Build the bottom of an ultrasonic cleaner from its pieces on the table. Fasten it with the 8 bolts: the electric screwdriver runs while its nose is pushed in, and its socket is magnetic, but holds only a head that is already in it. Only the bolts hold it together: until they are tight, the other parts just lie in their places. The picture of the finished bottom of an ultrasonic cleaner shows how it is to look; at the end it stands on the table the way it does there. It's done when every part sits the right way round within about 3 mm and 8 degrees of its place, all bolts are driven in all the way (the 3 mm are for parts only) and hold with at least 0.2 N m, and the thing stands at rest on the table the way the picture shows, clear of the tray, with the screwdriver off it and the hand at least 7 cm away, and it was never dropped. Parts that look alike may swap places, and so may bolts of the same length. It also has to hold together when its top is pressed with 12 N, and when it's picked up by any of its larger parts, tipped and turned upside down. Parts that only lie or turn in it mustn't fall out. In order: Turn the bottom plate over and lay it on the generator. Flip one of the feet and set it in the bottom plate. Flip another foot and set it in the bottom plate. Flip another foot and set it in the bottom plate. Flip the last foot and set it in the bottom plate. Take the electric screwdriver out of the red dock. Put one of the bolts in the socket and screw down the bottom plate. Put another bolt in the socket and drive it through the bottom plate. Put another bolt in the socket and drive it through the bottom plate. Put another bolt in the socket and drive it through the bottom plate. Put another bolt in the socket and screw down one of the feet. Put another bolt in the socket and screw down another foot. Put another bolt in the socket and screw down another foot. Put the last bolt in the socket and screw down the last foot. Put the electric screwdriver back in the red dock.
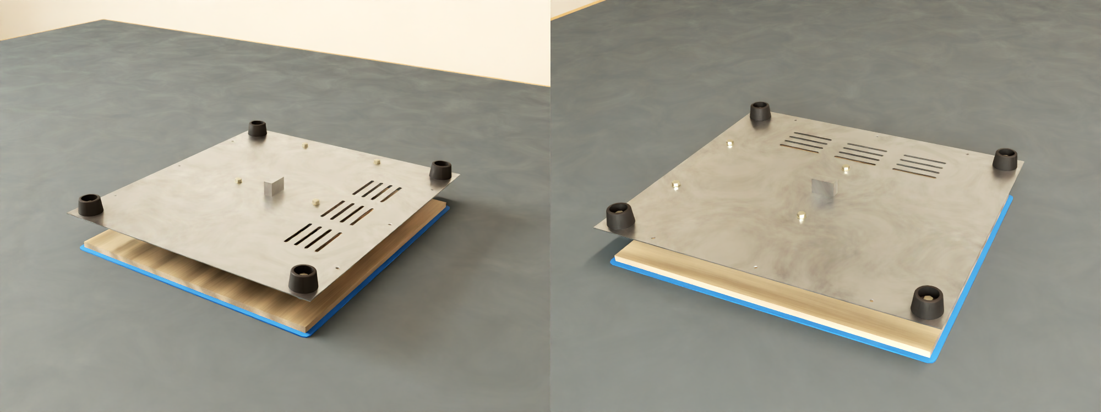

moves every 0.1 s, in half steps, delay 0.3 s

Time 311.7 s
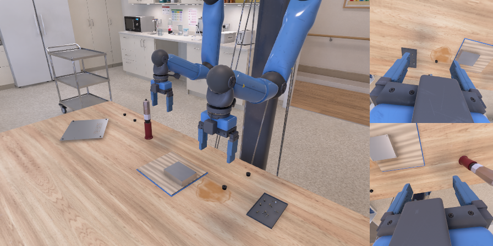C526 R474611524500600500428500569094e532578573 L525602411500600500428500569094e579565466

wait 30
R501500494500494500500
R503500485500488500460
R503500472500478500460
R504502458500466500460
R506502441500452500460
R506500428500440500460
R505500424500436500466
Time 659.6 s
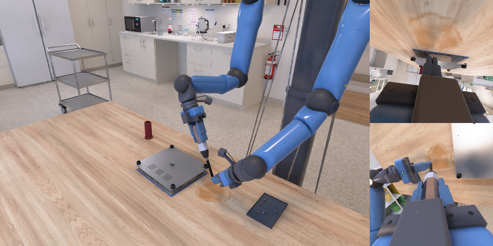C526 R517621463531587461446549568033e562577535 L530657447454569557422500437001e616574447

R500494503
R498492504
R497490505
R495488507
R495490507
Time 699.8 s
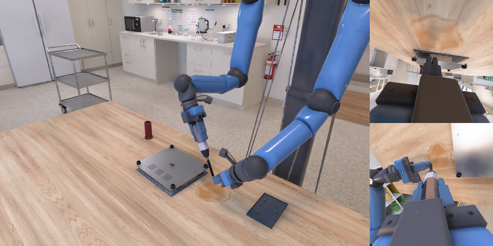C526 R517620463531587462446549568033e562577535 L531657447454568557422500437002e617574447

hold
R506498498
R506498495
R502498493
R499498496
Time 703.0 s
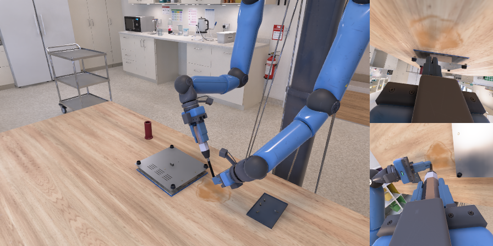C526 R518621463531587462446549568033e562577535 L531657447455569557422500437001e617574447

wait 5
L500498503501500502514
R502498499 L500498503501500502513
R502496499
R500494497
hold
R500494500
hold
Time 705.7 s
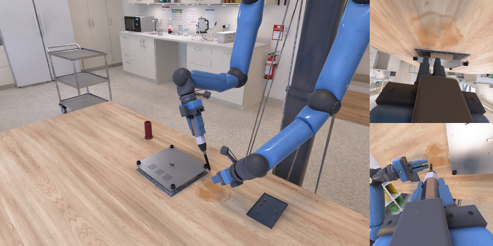C526 R515616468529589465444545570033e561577535 L531655447455569556419495442014e619575448

R464502535518500516500 L523500487463552528500
R464500535520500515500 L521502488465552526500
R465496536519500513500 L518502488466552525504
R465496536517500514500 L517502486466554525500
R467498532517500514500 L519502485466556525500
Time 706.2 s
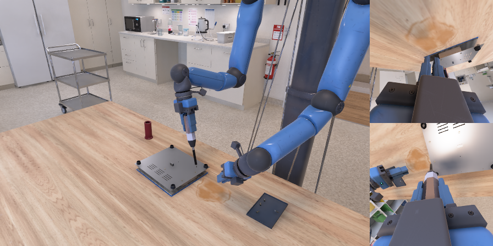C526 R505616477516597480440526575033e559577534 L536654444460576552408463484009e623576450

R473502527514500511500 L520502486468556524487
R479506522512500508500 L521502488469556523500
R484508515508500506500 L520500486469558523500
R492510509504500505500 L523500487470560520500
R498510504 L523498487470562520500
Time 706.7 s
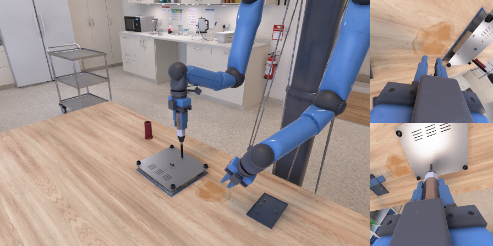C526 R496617486503600497437504578033e557576533 L542654440467583544431447549010e626577452

R501508502 L521500488471562518500
R500504500 L520502486474560516500
L518502488474560516500
L520502486474562516500
L521502485476564515500
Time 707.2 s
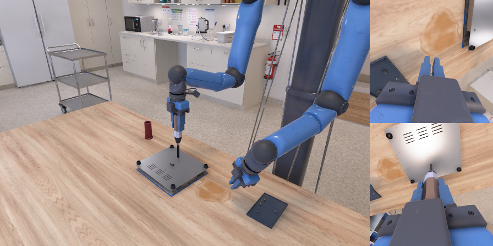C526 R494620488500600500438500578033e558576533 L547654437475589537483458589010e629577453

L521500485477566513500
L521500485477566513500
L520502486480564511500
L521500488481564508500
L521500488481566508500
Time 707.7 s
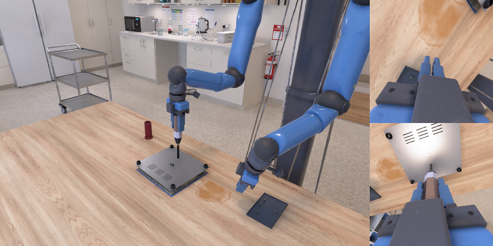C526 R494620488500600500438500578033e558576533 L553655433482594529544481588010e631577454

L521502488481568508500
L520502486482570507500
L520500486484570505500
L520500486485566504500
L520500486487564503500
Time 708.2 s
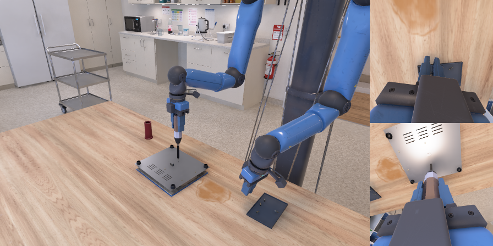C526 R494620488500600500438500578033e558576533 L559655429490597521589500545010e632578455

L521498485487568503500
L523498487488570502500
L521500488489566499500
L518502490490562498500
L515506490493558498500
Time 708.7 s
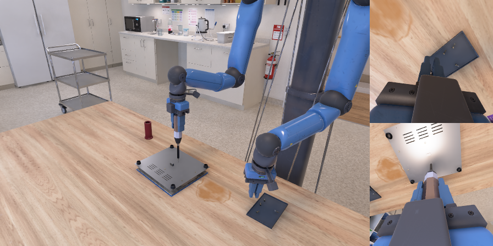C526 R494620488500600500438500578033e558576533 L564655425497599512598505481010e634578456

L515514490496550498500
L511522491496538498500
L506526495496524498500
L505524496497512500500
L503520497
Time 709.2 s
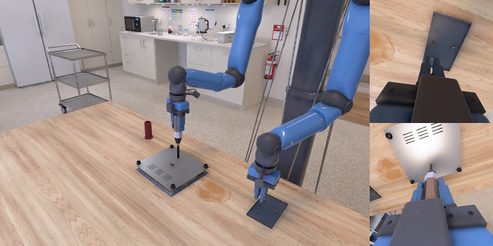C526 R494620488500600500438500578033e558576533 L569657422503600506577501436010e634578456

L502514499
L500508500
hold
L500500500
hold
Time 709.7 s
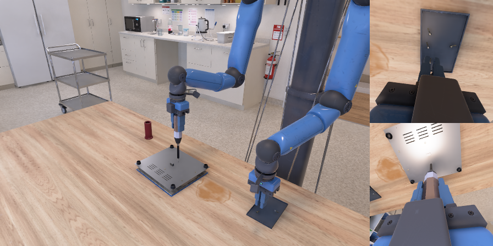C526 R494620488500600500438500578033e558576533 L570664421504600504568500427010e633578456

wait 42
R501500502 L500506500
R501502502 L500514500
R500504500 L501516502
R500506500 L501516502
R502504499 L501514502
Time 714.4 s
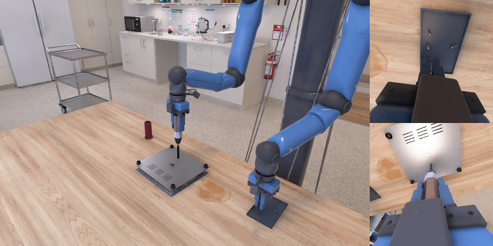C526 R494621488500600500438500578033e558576534 L570665421504600504569500427010e632578455

R503502500 L501512502
R502502499 L501510502
R500502500 L500508500
R500502500 L500506500
R498502501 L500504500
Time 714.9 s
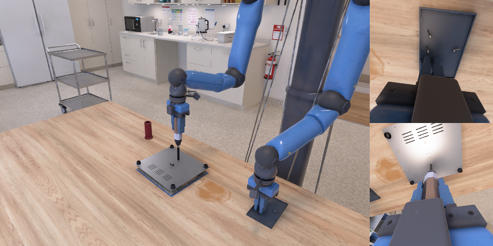C526 R494623488500600500438500578033e558576534 L570669421504600504569500427010e631578455

L501504502
R500498500
hold
hold
hold
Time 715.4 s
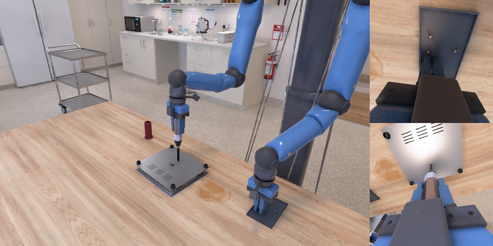C526 R494624488500600500438500578033e558576534 L570670421504600503569500427009e631577454

L501504502502500499491
R500500500
R500502500 L503502500
R500504500 L502502499
R500508500
R500510500
R500510500
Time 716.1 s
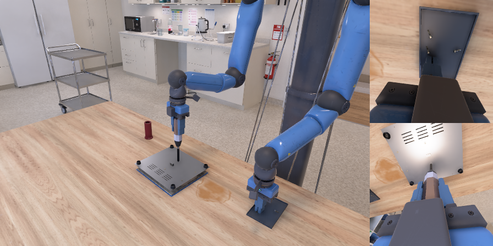C526 R494624488500600500438500578033e558577534 L570670422504600504569500427002e630577454

R502508499
hold
R503506500
hold
R504506502 L500500500
